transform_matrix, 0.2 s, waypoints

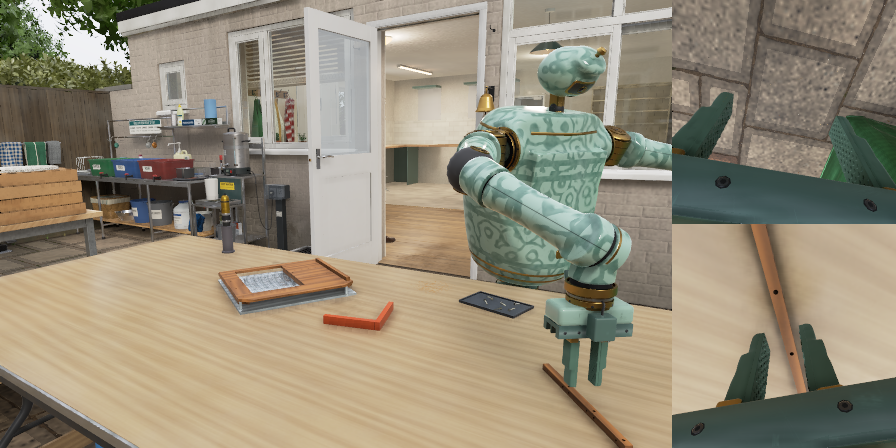R 577 -487 808, 0 0 -100, 40 92 0, 28. L 440 299 921, 0 0 -100, -50 87 0, 86. Base. Camera 1006 -1111 1182, -88 43 -19, 44 90 -2
right matrix: -0.916 0.402 0.005 0.577 0.402 0.916 -0.003 -0.487 -0.005 -0.001 -1.000 0.808; gripper: 0.028
left matrix: -0.865 -0.502 0.002 0.440 -0.502 0.865 -0.002 0.299 -0.001 -0.003 -1.000 0.921; gripper: 0.086
base: 0.000 0.000 0.000

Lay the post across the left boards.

right matrix: -0.923 0.384 0.004 0.578 0.384 0.923 -0.003 -0.486 -0.005 -0.001 -1.000 0.792; gripper: 0.024
left matrix: -0.865 -0.502 0.002 0.440 -0.502 0.865 -0.005 0.299 0.000 -0.005 -1.000 0.921
